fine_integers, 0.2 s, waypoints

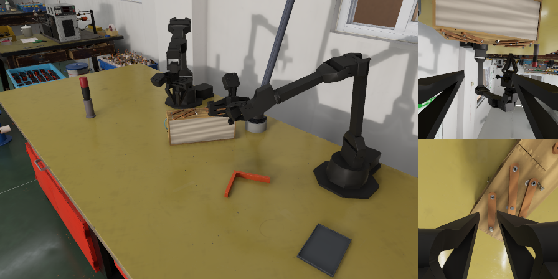R 325 -170 166, 1 2 -100, -16 99 2, 24. L 298 50 221, -30 -91 -28, 95 -31 0, 66. Camera 1002 781 664, -58 -64 -50, -74 67 1
32533,-17043,16553,-2444,31217,300,2410,29812,5015,22121,16759,12192,-12532,6600

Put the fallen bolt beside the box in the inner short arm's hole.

31443,-18104,17367,-5106,30900,229,3013,29811,5004,22098,16766,12201,-12538,6600
